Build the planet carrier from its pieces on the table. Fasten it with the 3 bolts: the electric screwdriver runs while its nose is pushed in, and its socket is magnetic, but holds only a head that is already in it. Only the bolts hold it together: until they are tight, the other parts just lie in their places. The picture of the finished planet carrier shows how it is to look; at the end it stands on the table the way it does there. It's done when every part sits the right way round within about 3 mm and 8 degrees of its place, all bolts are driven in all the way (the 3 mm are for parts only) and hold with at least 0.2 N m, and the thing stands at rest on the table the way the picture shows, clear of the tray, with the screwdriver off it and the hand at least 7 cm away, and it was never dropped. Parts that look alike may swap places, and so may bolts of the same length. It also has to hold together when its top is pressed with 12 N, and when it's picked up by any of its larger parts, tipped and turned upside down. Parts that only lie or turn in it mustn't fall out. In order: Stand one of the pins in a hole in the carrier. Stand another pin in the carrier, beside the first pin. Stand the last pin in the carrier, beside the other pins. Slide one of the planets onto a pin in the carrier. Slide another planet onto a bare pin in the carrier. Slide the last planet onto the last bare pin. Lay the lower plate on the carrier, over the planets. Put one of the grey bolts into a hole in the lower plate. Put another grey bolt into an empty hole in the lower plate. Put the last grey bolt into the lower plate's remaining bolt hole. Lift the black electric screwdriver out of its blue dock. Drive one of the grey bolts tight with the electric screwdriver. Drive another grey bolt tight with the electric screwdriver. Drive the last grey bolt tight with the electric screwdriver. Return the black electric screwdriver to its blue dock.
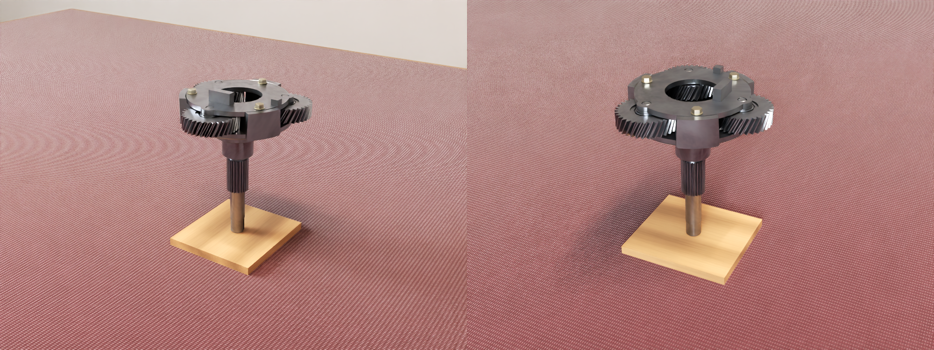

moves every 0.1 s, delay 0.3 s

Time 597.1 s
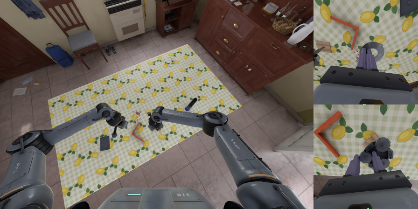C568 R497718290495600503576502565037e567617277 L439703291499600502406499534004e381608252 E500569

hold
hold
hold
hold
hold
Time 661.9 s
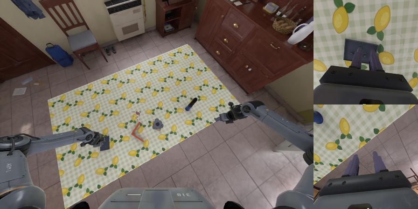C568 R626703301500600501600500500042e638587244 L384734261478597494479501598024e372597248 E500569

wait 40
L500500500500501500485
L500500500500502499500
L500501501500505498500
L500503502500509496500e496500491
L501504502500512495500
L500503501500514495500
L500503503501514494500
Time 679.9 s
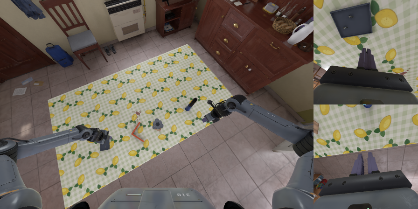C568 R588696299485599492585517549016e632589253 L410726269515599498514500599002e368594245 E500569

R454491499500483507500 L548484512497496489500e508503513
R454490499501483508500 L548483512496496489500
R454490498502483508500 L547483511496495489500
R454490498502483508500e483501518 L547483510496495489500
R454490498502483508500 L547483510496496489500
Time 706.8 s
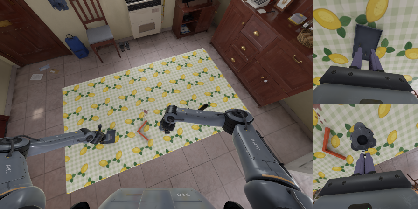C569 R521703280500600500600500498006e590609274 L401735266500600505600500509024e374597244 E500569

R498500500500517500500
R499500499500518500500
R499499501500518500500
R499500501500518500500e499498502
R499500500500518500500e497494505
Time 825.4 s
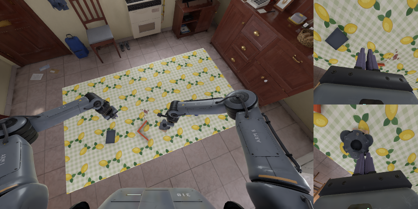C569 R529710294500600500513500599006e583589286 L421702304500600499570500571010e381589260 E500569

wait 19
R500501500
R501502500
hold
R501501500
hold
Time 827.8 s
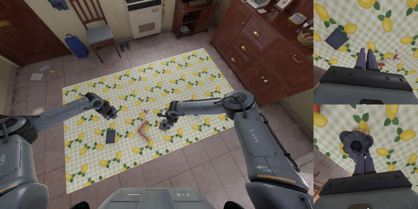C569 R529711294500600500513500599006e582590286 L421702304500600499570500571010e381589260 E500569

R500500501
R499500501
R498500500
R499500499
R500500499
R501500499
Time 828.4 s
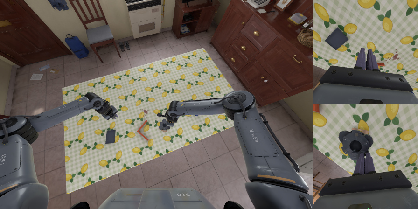C569 R529712294500600500513500599006e582590286 L421702304500600499570500571010e381589260 E500569

hold
R501500500
hold
hold
R499501501
hold
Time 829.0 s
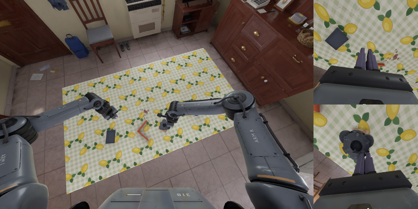C569 R529712294500600500513500599006e582590286 L421702304500600499570500571010e381589260 E500569

R500501500
hold
hold
hold
hold
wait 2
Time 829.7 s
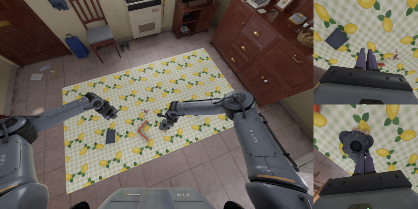C569 R529712294500600500513500599006e582591286 L421702304500600499570500571010e381589260 E500569

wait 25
R500501500500500500515
R500501500500500500505
hold
hold
hold
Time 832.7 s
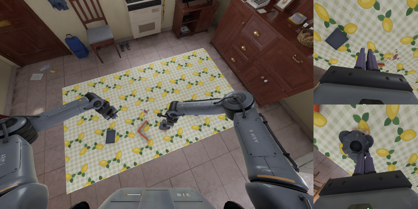C569 R529712294500600500513500599006e582591286 L421702304500600499570500571010e381589260 E500569

hold
hold
hold
hold
hold
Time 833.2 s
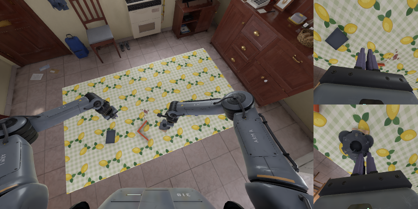C569 R529712294500600500513500599011e582591286 L421702304500600499570500571010e381589260 E500569

hold
hold
hold
hold
hold
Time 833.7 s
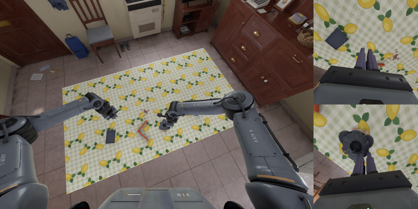C569 R529712294500600500513500599011e582591286 L421702304500600499570500571010e381589260 E500569

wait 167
R500499500
R500497500
R500493500
R500487500
R501482499500501501511
R506483499501502503500
R512487497501503505500
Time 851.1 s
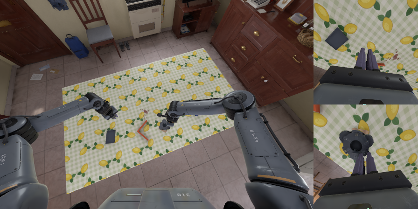C569 R529710294500600500513500599011e583589286 L421702304500600499570500571010e381589260 E500569

R520493495503504509500
R526499493504506513500e559504473
R531504491505508514500
R532507492505508515500
R528510494505508516500e552511454
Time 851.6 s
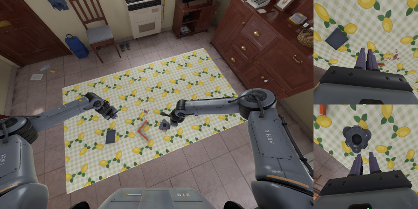C569 R534703293492600503518498598022e596585284 L421702304500600499570500571010e381589260 E500569

R523513495505508516500
R514520497505507516500
R504526501504507516500
R497529503503506513500
R492529504503504510500
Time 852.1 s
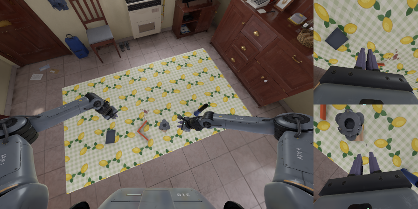C569 R551709289463592516535497594022e627591259 L421702304501600499570500571010e381589260 E500569

R487527505502502507500 L500500500
R486524505501501503500
R487521506
R489518506
R492513504
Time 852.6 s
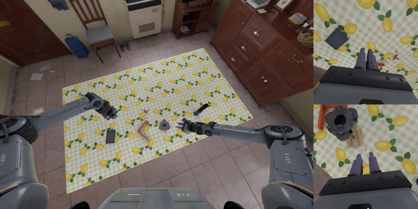C569 R548722290448582523542500591022e623602256 L421702304500600499570500571010e381589260 E500569

R495508502
R498504501
hold
hold
hold
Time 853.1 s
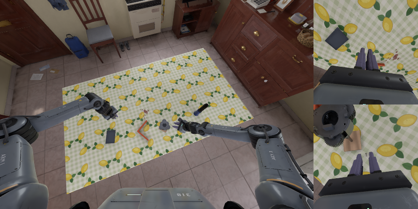C569 R543731293448582524542500591022e615610258 L421702304500600499570500571010e382590260 E500569

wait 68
R499500500500500500494
R498502500
R497504501
R495507502500500500504
R494509503
R493510503500501500500
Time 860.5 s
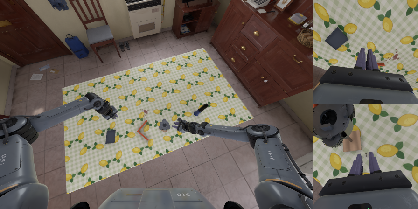C569 R542732293448582524542500591022e615610258 L421702304500600499570500571010e381590260 E500569

R493511503
R492511503
R493509503
R496507502
R498505501
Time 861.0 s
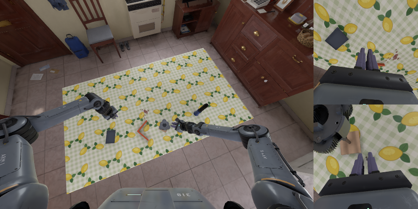C569 R538738295448582524543500590016e608616259 L421702304500600499570500571010e381590260 E500569

hold
hold
hold
hold
hold
hold
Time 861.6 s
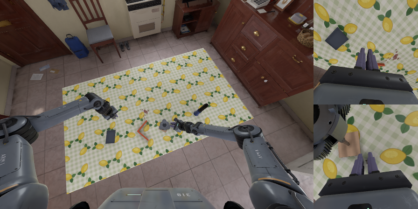C569 R537740295448582524543500590016e606617259 L421702304500600499570500571010e381590260 E500569

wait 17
R499501500
hold
R499501501
R499501501500500500484
hold
hold
hold
hold
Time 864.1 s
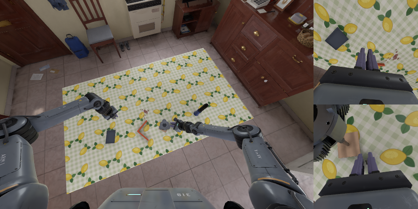C569 R536741296448582524543500590011e605618259 L421702304500600499570500571010e381590260 E500569

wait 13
R501499499
R502498499
R503495497
R505492494
R507492489500501500500
R507492481500502500500
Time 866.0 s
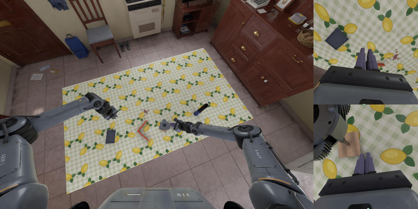C569 R537740295448582524543500590006e606618259 L421702304500600499570500571010e381590260 E500569

R507494472500503500500
R506496466500504501500
R503497463500505501500
R498498464500505500500
R490498466500504500500
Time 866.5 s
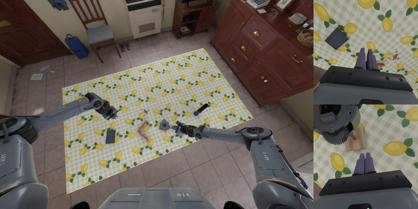C569 R540736285449582526546500589006e615615253 L421702304501600499570500571010e381590260 E500569

R482499469500504500500
R476500471500505500500
R472500473500505500500
R471500478500504500500
R470501483500504500500
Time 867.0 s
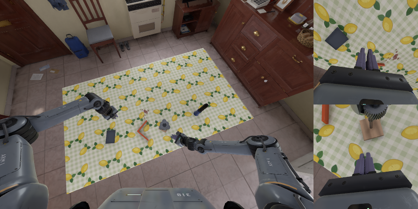C569 R535735266452582531554500584006e616619246 L421702304500600499570500571010e381590260 E500569

R468502488500504500500
R466503490500503500500e475517500
R468504493500503500500
R472505495500503500500
R479505495500502500500
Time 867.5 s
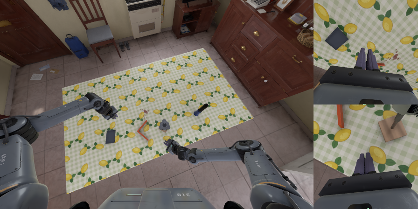C569 R520735256454582534560500580006e609627243 L421702304500600499570500571010e381590260 E500569

R487506497
R495507499500501500500
R499507499
R500505499
R500503501
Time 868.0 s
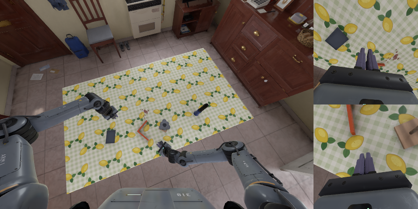C569 R507738253455582536563500577006e598634242 L421702304500600499570500571010e381589260 E500569

R500502501
hold
hold
hold
hold
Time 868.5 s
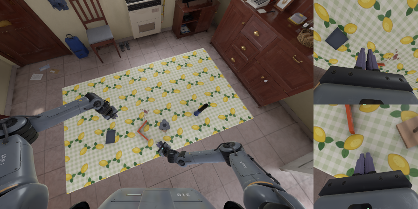C569 R506741253456582536564501577006e596635241 L421702304500600499570500571010e381589260 E500569

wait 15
R500500500500500500515
R500500500500500500510
hold
hold
hold
hold
hold
hold
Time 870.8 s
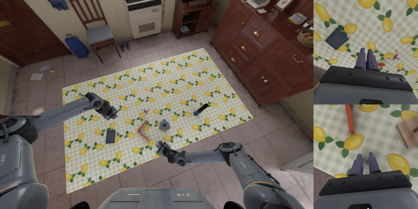C569 R506741253456582536564501577020e596635241 L421702304500600499570500571010e381589260 E500569

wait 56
L500500500500500500515
R501498499 L501501499500499500500
R502494498 L504501498500497500500
R505488496 L508502495500492500500
R508482495 L512503493500488500500
R514479495499501499500 L516505491500485500500e504505502
R521478498497503499500 L519506489500482500500
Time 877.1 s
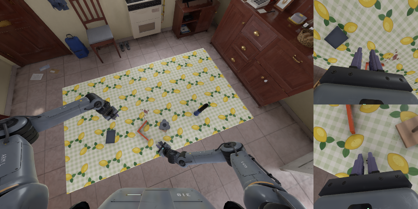C569 R507739253456582536564501577016e597634241 L423703303500600499568500574024e382590260 E500569

R531480503494506499500 L519505489500481500500
R540484507491509498500 L518504489500481500500
R546486510490511497500 L519505489500482500500
R548486511490512497500 L519505489500482499500
R549486512489512497500 L518506488499481499500
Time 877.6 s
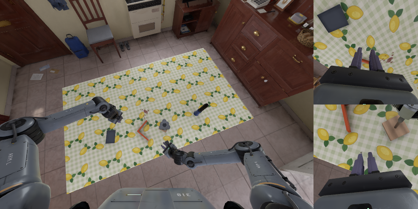C569 R519727252460585533569504572016e610627242 L432705298500600499541500591025e384594260 E500569

R549486512489512497500e528468498 L518506489499481500500
R550486513490512496500 L519506489500482500500
R550487512490512496500 L518505489500482500500
R550487511491513495500 L517505488499482500500
R550486512491513495500 L518506489499481500500
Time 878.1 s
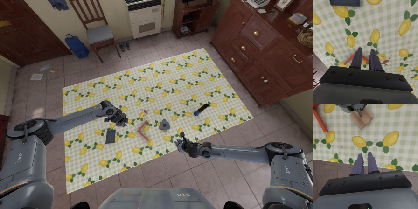C569 R546719258472593524584512553016e628610240 L442708292501600499506501600025e387599260 E500569

R550485512491513495500 L518506489500481500500e509509502
R549485511492513494500 L519505489500482500500
R548485511492513494500 L518504489500482500500
R548485512492513494500 L518505488499482500500
R547486512493512494500 L518505489499481500500
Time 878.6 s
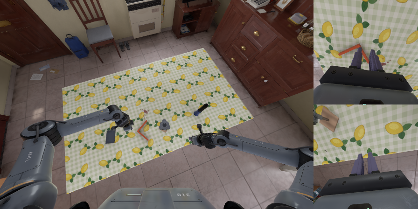C569 R577710265487598512596510525016e641592235 L453712285501600499467502594025e392606260 E500569

R544488511494511494500 L518505489499481500500
R534491508495509495500 L518505489500482500500
R521494506497506497500 L519506489500482500500
R511497503498503498500 L518506489499481500500
R505499501 L518505488499481500500
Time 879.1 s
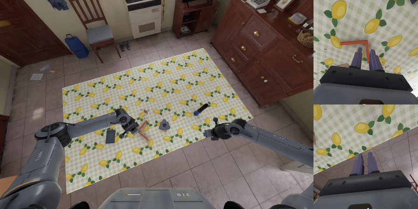C569 R601703271498600501600502503016e644584232 L464714278502600498436503577025e398614259 E500569

L518505489500482500500
L518505489500482500500
L518505489499482500500
L518505490499482500500e513510497
L518506489499481500500
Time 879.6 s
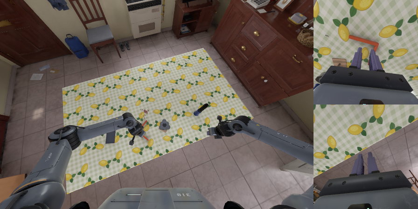C569 R604702272500600499600500500016e644584232 L474717272502600498413503549025e405621257 E500569

L518505488500481500500
L519505488500482500500
L519505489499482500500
L519505489499482500500
L519505489499482500500
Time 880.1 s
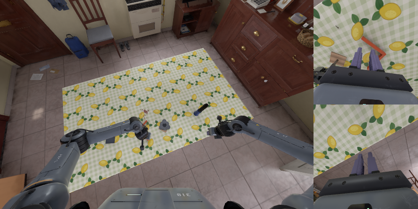C569 R604703272500600499600500500016e644584232 L484721266503600497401503515025e412628253 E500569

L518506489499481501500e515510493
L518505489500481501500
L518505489500482500500e513513484
L518505489499482500500e514517475
L519505489499482500500e515519469
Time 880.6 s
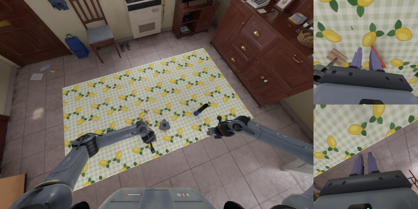C569 R604702272500600499600500500016e644584232 L493723261503600496402502482025e419633250 E500569

L519505488499482500500e515517467
L518505488500481500500e515515466
L518505489500481500500e514512467
L518506489500482500500e514509472
L517507490500483500500e512506478
